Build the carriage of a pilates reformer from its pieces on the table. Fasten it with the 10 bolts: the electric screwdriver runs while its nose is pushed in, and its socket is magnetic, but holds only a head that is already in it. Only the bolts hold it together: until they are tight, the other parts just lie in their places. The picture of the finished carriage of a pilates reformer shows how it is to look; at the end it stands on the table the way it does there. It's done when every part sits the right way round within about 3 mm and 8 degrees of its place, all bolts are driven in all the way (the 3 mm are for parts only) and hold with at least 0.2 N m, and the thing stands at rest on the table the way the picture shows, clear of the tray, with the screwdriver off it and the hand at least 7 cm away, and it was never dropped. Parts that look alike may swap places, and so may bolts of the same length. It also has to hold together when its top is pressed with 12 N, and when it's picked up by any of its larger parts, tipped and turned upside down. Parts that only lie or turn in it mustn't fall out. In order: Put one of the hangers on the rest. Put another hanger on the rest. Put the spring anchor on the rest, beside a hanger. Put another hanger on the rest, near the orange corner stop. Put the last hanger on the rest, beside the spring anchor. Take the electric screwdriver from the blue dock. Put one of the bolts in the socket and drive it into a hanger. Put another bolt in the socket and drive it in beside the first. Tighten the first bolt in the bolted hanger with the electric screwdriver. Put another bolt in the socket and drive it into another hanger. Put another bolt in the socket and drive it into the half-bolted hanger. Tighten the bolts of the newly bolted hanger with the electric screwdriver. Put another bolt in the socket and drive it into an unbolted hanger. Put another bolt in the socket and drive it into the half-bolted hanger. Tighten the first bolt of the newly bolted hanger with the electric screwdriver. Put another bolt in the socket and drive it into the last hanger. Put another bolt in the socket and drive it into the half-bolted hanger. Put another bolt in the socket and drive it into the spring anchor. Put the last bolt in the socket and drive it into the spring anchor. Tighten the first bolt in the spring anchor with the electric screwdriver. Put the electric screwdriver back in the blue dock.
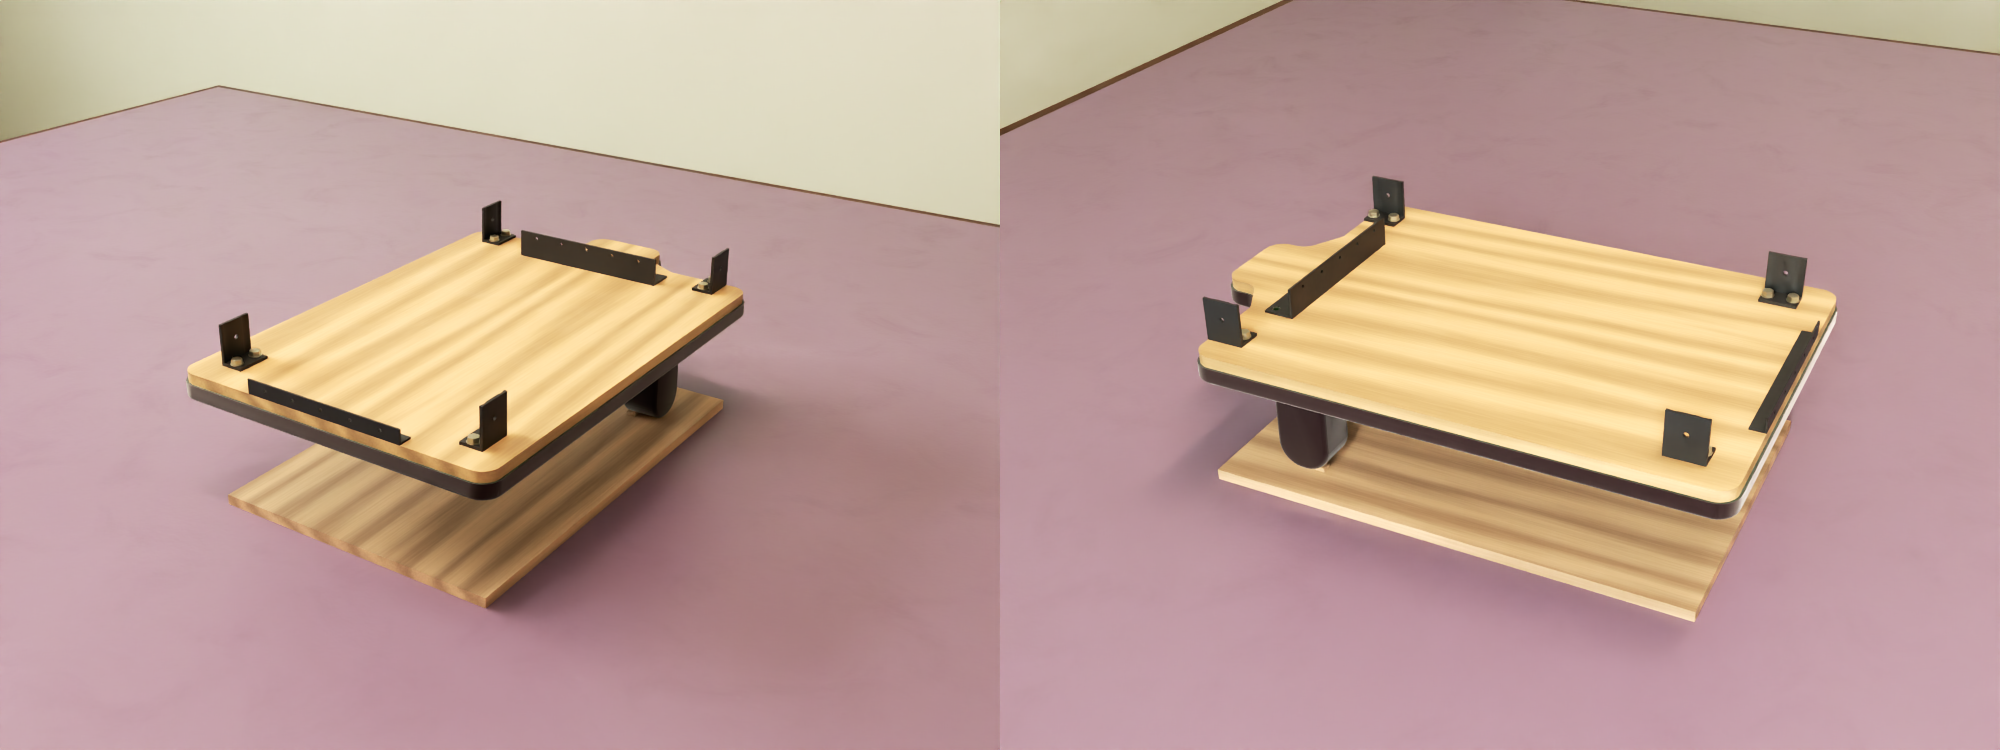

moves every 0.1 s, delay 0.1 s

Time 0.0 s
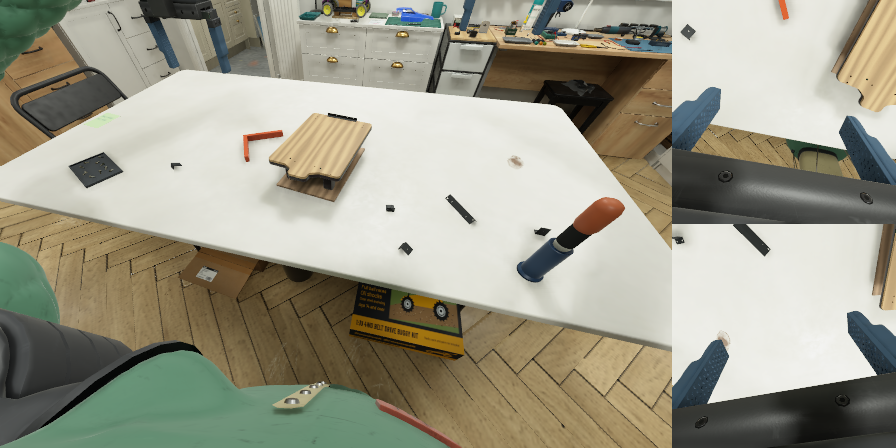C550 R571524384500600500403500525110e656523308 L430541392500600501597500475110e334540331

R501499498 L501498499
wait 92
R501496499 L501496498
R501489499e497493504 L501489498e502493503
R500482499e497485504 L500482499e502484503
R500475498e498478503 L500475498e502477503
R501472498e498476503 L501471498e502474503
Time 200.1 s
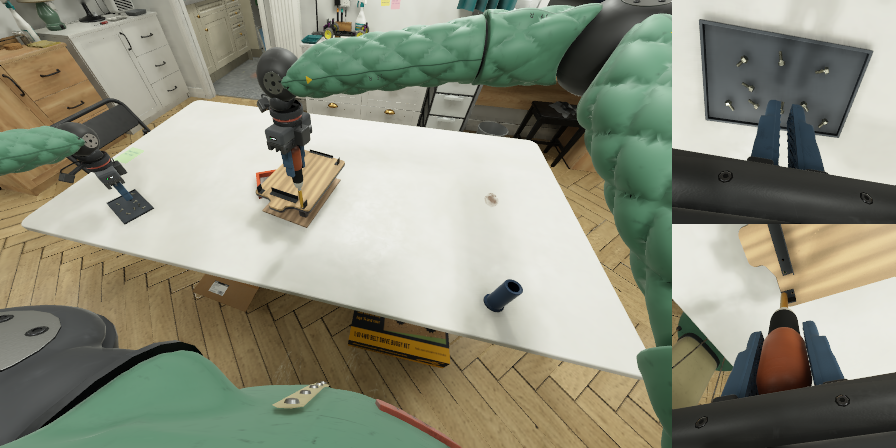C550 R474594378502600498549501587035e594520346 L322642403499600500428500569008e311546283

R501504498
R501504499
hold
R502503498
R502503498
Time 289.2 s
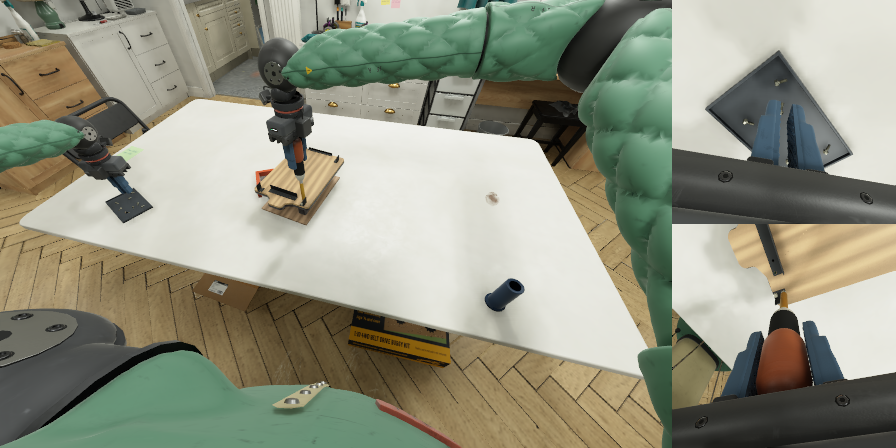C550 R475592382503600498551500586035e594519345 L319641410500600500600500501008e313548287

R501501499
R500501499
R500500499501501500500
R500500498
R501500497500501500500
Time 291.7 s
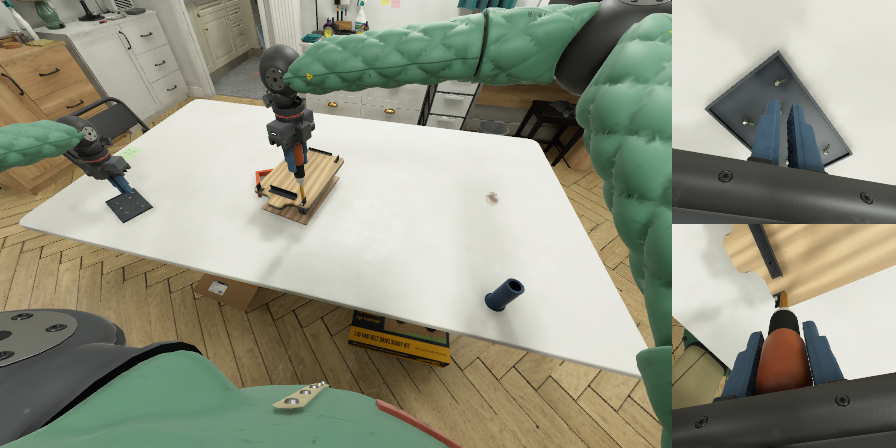C550 R475594383503600498557500582035e594520346 L319641410500600500600500501008e313548287

hold
hold
hold
hold
hold
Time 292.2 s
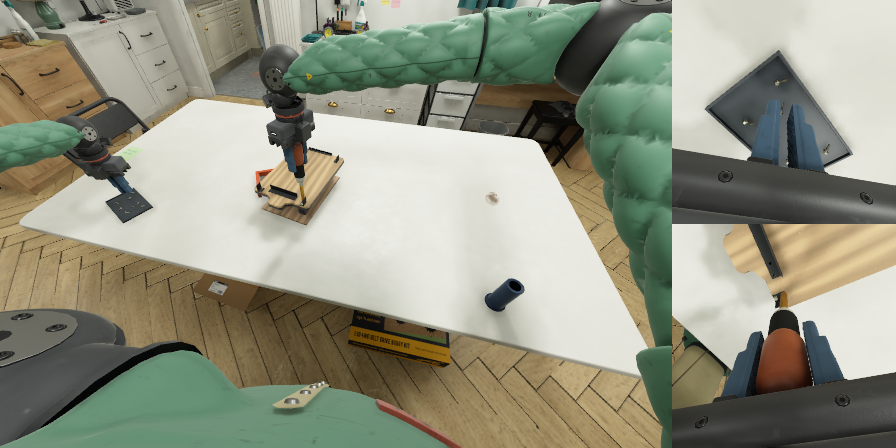C550 R475594383503600498557500582035e594520346 L319641410500600500600500501008e313548287

hold
hold
hold
hold
hold
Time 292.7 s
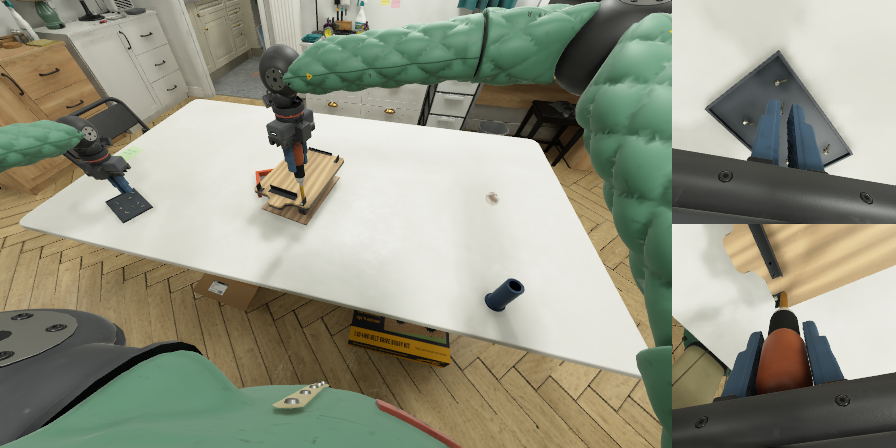C550 R475594383503600498557500582035e594520346 L319641410500600500600500501008e313548287

hold
hold
hold
hold
hold
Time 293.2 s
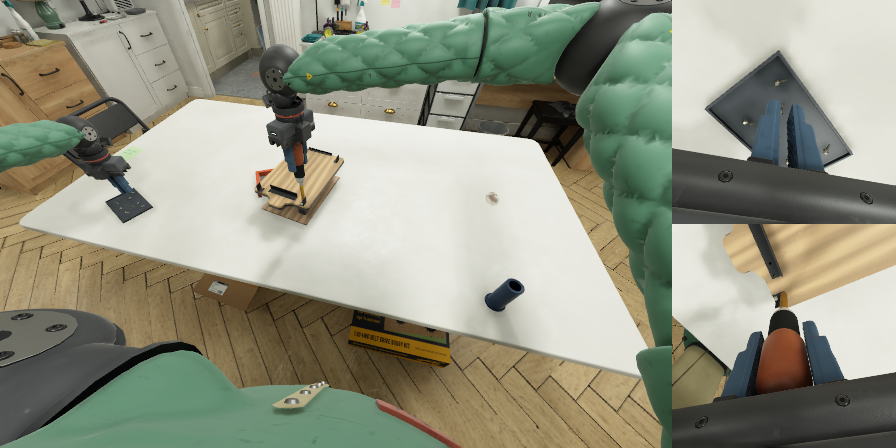C550 R475594383503600498557500582035e594520346 L319641410500600500600500501008e313548287

hold
hold
hold
hold
hold
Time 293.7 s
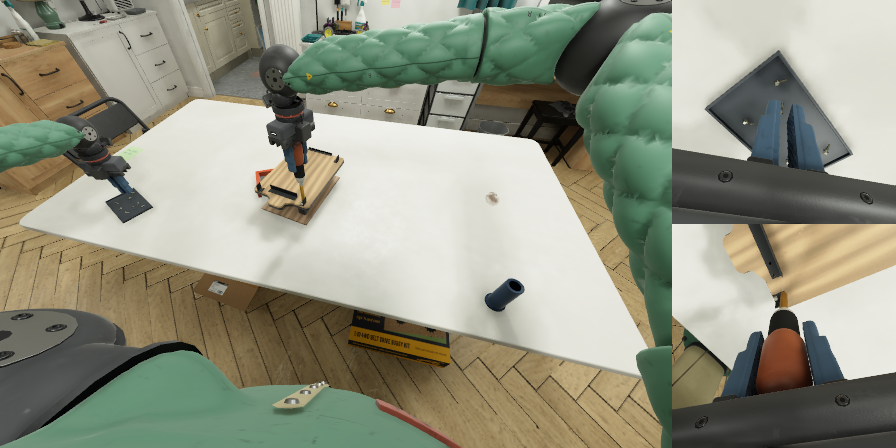C550 R475594383503600498557500582035e594520346 L319641410500600500600500501008e313548287

hold
hold
hold
hold
hold
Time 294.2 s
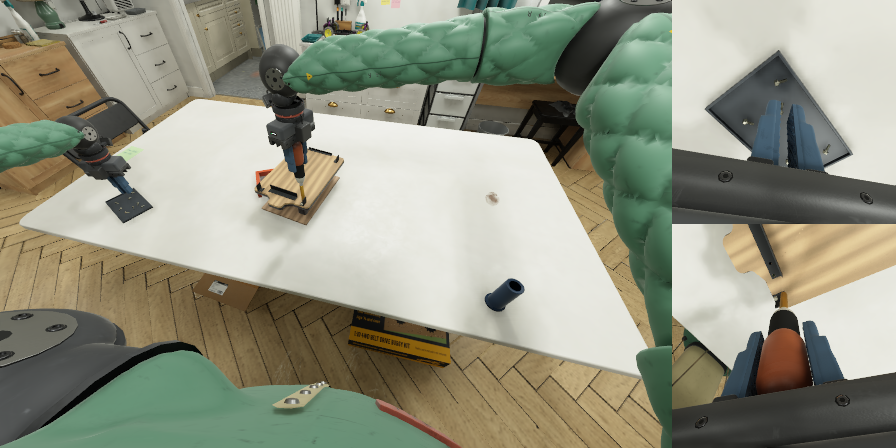C550 R475594383503600498557500582035e594520346 L319641410500600500600500501008e313548287

hold
hold
hold
hold
hold
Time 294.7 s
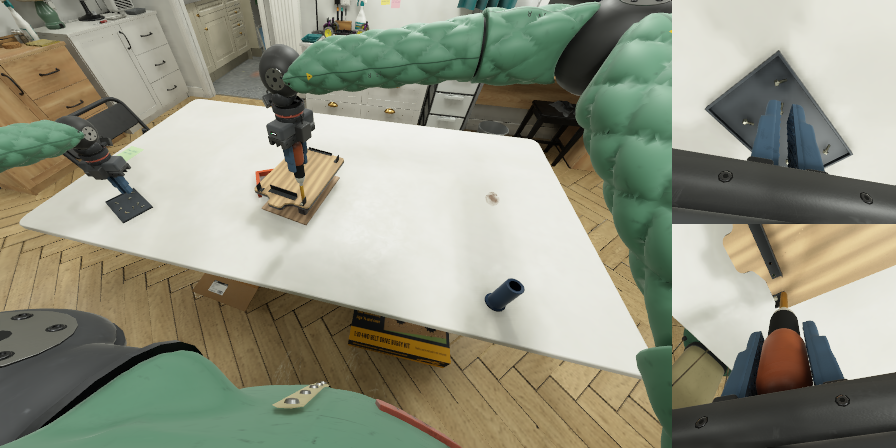C550 R475594383503600498557500582035e594520346 L319641410500600500600500501008e313548287

hold
hold
hold
hold
hold
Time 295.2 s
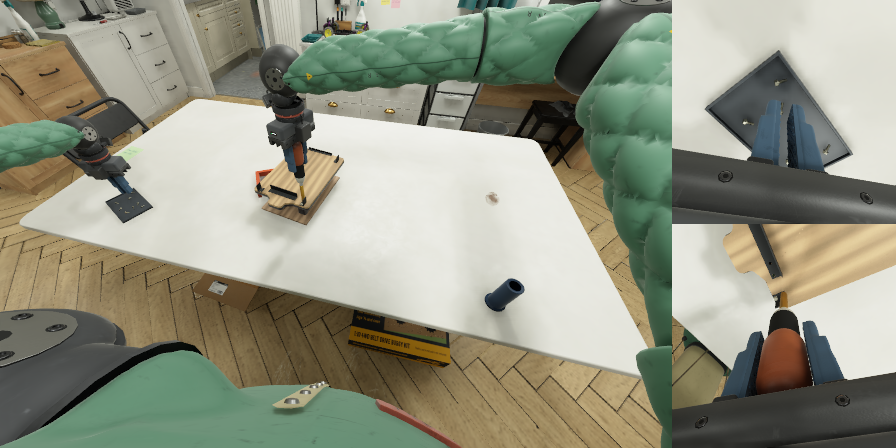C550 R475594383503600498557500582035e594520346 L319641410500600500600500501008e313548287

hold
hold
hold
hold
hold
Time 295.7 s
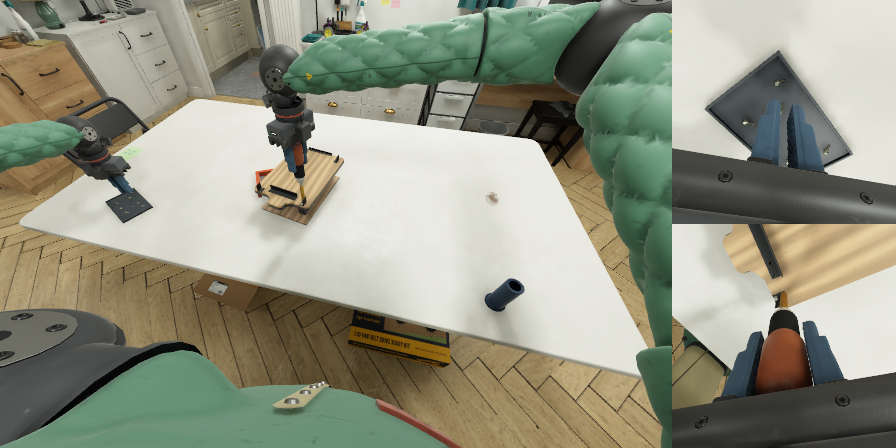C550 R475594383503600498557500582035e594520346 L319641410500600500600500501008e313548287

hold
hold
hold
hold
hold
hold
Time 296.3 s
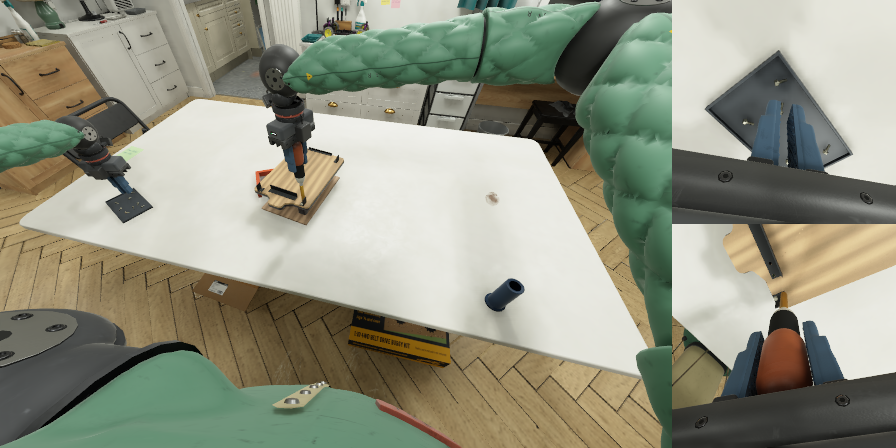C550 R475594383503600498557500582035e594520346 L319641410500600500600500501008e313548287

hold
hold
hold
hold
hold
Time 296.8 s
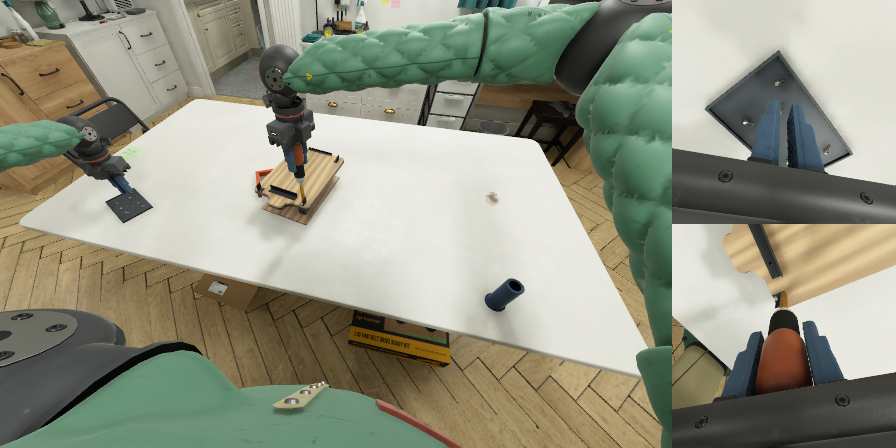C550 R475594383503600498557500582035e594520346 L319641410500600500600500501008e313548287

R501501498
R501508498
R501507498
R501497499
R501494499499501499500
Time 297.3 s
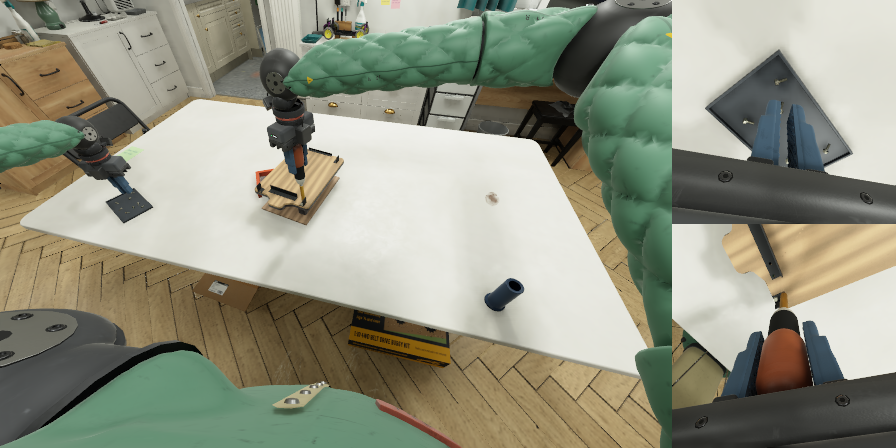C550 R475595383503600499557500582035e594520346 L319641410500600500600500501008e313549288

R501496499500503499500
R501496498500503500500
R501497498500503500500
R501497498500503500500
R501497498500504500500
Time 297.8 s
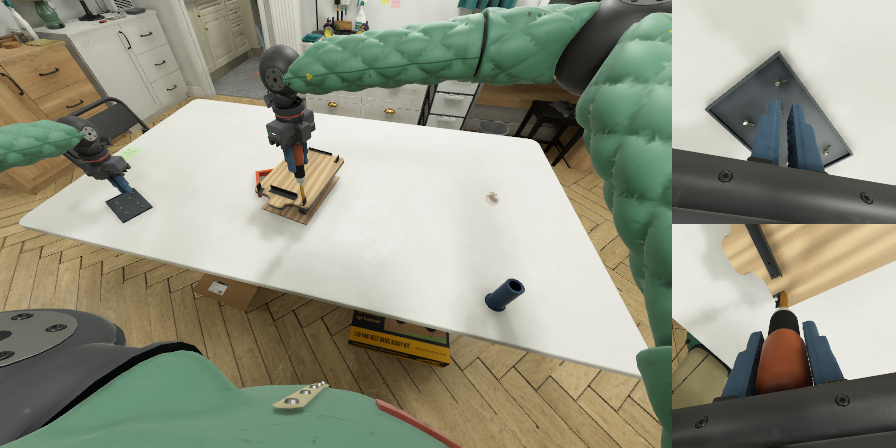C550 R475594383503600498560500580035e594519346 L319641409500600500600500501008e313548287

hold
hold
hold
hold
hold
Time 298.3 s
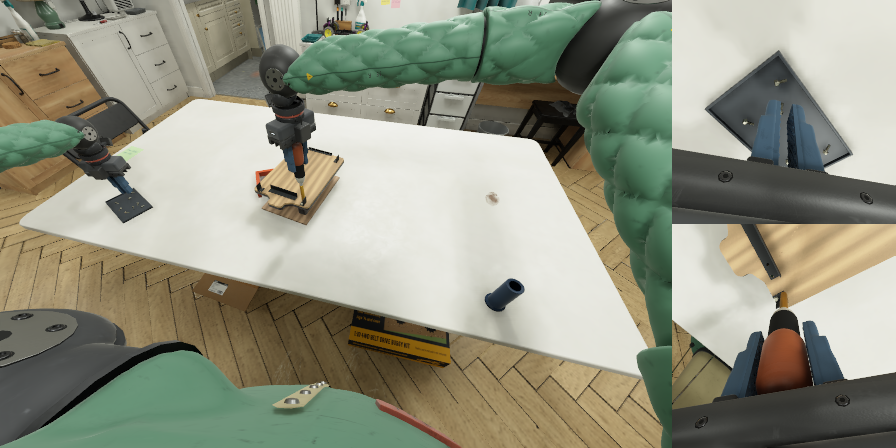C550 R475594382503600498563500578035e594519345 L319641409500600500600500501008e313548287

hold
hold
hold
hold
hold
